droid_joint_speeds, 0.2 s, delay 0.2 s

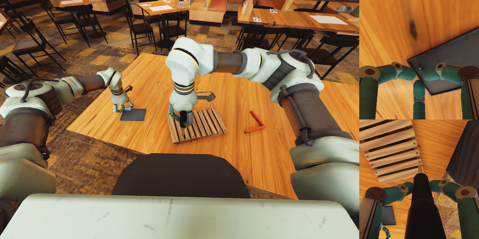R joints 91 15 -81 115 -127 121 88, 386 -4 219, -1 0 -100, -87 50 0, 22, tips 0 -17 146, 20 13 146, -14 8 146. L joints 81 39 -103 66 -122 87 -84, 591 366 24, 1 14 -99, 3 -99 -14, 12, tips 0 14 132, 12 -7 132, -12 -7 132. Torso joints 342. Base. Camera 100 3 607, 58 1 -81, 2 -100 0

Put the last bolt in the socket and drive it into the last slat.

[0.00, 0.01, 0.00, 0.00, 0.00, 0.00, 0.00, 0.95, 0.000, 0.000, 0.000, 0.000, 0.000, 0.000, 0.000, 0.000, 0.000, -0.05, -0.03, 0.01, -0.07, 0.01, -0.05, -0.01, 0.91, 0.000, 0.000, 0.000, 0.000, 0.000, 0.000, 0.000, 0.000, 0.000, 0.000, 0.000, 0.000, 0.00]
